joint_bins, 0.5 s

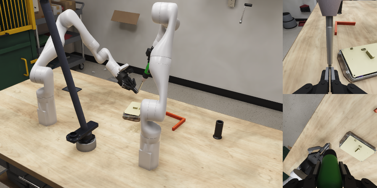R joints 20 29 0 80 -23 64 -56, 536 -44 262, 1 38 -93, -72 -64 -27, 36. L joints -19 59 -35 100 -48 35 131, 535 55 86, 0 -82 -57, -100 0 0, 2. Camera -912 -861 917, 77 46 -45, 52 -85 2

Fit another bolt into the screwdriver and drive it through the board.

128 130 127 130 128 125 133 77 128 128 128 128 128 128 128 0
